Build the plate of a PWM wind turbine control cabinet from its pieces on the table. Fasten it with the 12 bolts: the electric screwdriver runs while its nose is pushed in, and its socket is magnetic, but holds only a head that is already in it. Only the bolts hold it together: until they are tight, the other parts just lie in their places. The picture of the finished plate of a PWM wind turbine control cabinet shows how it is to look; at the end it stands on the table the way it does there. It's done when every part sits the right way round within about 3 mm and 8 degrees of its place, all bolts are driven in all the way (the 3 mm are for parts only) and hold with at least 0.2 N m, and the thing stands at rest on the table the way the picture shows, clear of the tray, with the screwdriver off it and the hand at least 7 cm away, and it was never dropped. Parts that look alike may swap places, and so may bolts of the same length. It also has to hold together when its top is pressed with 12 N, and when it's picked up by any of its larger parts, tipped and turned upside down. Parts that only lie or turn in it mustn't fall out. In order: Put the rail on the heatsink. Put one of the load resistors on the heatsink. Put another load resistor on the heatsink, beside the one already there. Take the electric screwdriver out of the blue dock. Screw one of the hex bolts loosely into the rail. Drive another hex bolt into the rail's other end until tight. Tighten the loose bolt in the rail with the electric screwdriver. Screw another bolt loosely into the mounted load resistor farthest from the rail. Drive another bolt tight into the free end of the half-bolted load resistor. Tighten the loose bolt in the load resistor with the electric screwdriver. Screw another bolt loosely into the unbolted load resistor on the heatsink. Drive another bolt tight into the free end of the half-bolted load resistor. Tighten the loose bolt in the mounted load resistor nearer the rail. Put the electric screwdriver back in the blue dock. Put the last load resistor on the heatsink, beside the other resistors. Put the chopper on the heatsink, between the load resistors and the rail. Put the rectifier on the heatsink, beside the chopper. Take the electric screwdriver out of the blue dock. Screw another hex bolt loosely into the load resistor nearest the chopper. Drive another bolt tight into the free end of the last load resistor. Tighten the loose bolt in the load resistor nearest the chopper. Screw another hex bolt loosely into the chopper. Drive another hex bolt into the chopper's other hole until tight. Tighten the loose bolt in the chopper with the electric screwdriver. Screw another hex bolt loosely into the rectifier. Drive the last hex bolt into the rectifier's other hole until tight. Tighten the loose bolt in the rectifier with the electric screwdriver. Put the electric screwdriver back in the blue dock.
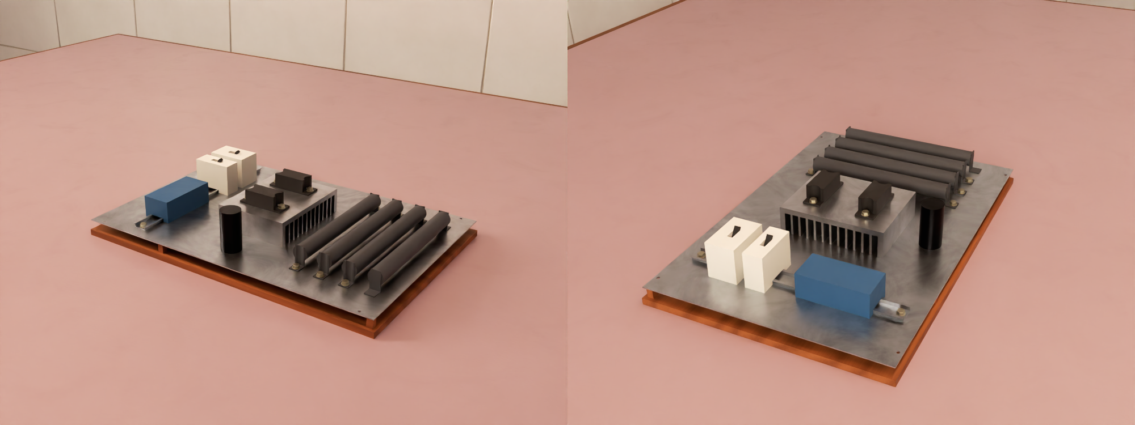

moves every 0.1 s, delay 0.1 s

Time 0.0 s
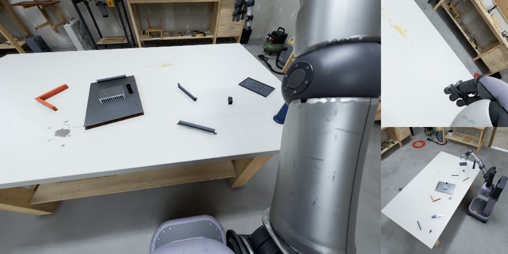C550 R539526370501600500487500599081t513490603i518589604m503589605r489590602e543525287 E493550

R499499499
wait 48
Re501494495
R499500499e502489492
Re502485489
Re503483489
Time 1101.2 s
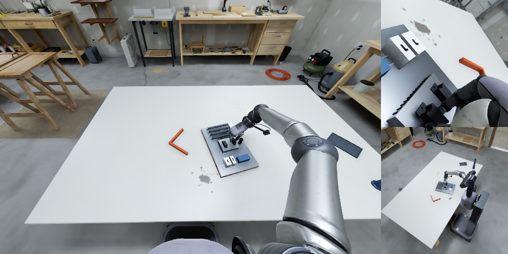C550 R560651351499600500403499475005t513527605i513551606m506538553r492536547e581581293 E500550

hold
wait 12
R499500499
hold
R499501499
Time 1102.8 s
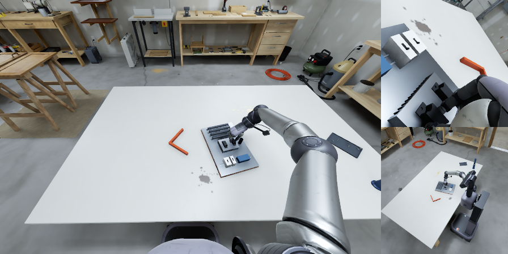C550 R560652351499600500403499475005t513527605i513551606m506538553r492536547e581581293 E500550

R499501499
R499501499500499500500
R499501499
R499501499
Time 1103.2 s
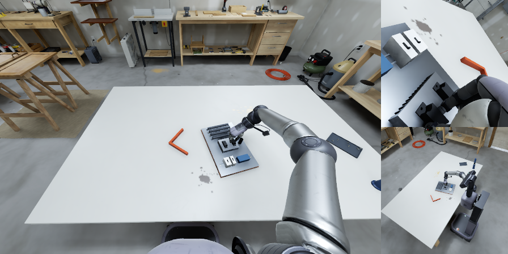C550 R560652351499600500403499474005t513527605i513551606m506538553r492536547e581581293 E500550

R499501500
hold
Rt501505499i501495499
Rt500499500i500499500
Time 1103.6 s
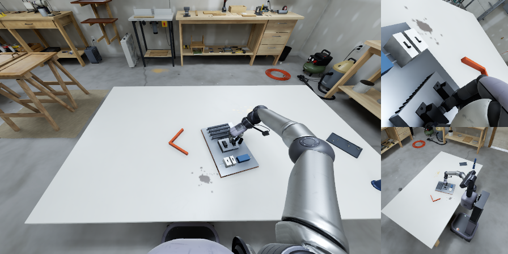C550 R560653352499600500403499474005t513527605i513551606m506538553r492536547e581582293 E500550

Rt500498500i500501500
Rt500497500i500502500
Rt500497500i500504500
Rt500494500i500507500m500500502r500499502
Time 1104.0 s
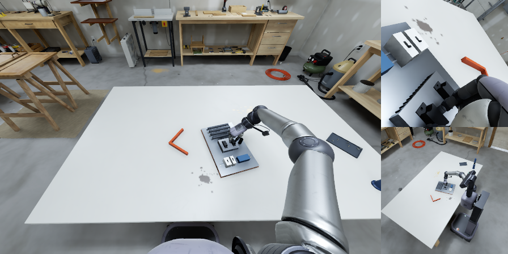C550 R560653352499600500403499474009t513524605i513553606m506538553r492536547e581582293 E500550

Rt500496500i500505500m500500505r500499504
R499499499r500498505
Rm500500505r500499505
Rm500499504r500499504
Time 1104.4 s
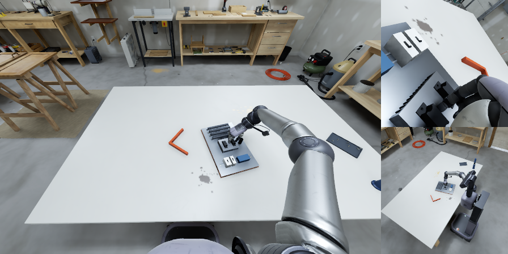C550 R560653352499600500403499474015t513520605i513559606m506538557r492534551e581582293 E500550

Rr500500503
Rm500499503
Rr500500501
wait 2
R499498499
R499497499
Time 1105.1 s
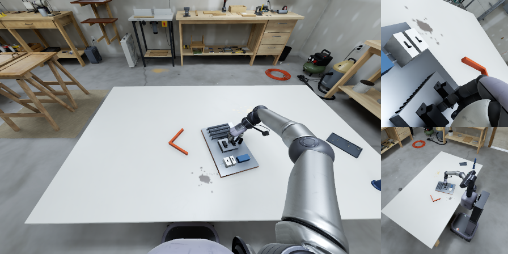C550 R560653352499600500403499474015t513520605i513559606m506536562r492534555e581582293 E500550

R499495499
R500492499
R500490499
R499485500
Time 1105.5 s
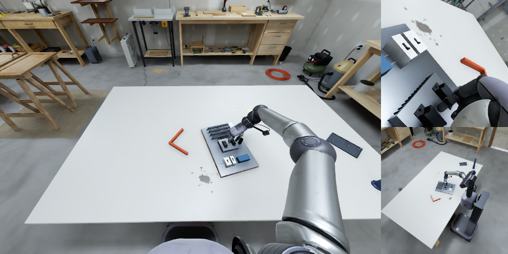C550 R560651351499600500403499474015t513520605i513559606m506536562r492534555e581581293 E500550

R498480501
R497475503
R497471507
R496473509
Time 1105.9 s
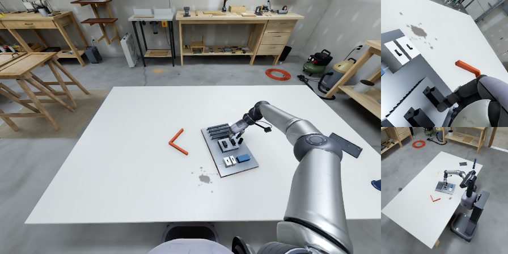C550 R560645352499600500403499474015t513520605i513559606m506536562r492534555e582578293 E500550

R497480509
R497488506
hold
hold
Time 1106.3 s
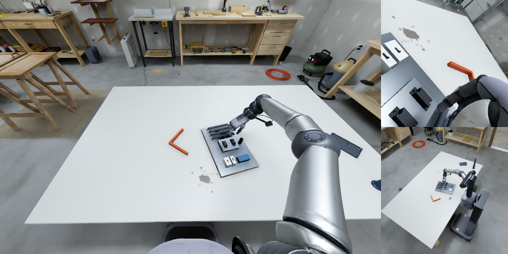C550 R559640355499600500403499474015t513520605i513559606m506536562r492534555e580576294 E500550

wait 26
Ri500500499
Rt500498500i500502500m499500501
Rt500491501i500511501m499502513r500499507
Rt500480501i500522501m498517533r499501525
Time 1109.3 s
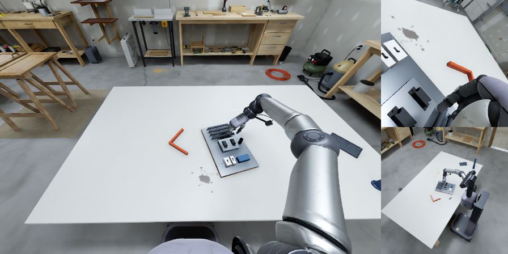C550 R559639355499600500403499474016t513519605i513560606m505536563r492534555e579576294 E500550

Rt500474499i504525499m498537540r498525544
Rt500478497i502519497m498545529r498549540
Ri504510497m500535511r499549523
Rm500522501r500532504
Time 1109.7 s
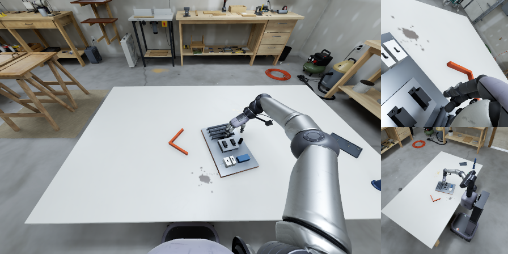C550 R559639355499600500403499474074t513494604i515586605m503574605r490564603e579576294 E500550

Rm500511499r500515498
Rm500506500r500509498
Rt500499500
hold
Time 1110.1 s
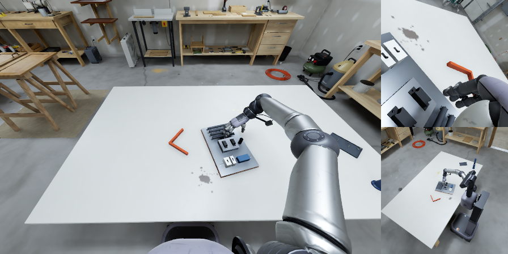C550 R559639355499600500403499474081t512490603i517586605m503589605r490588602e579576294 E500550

hold
R499498499
R499495499
R499486499
R499475500e505492496
R499460500
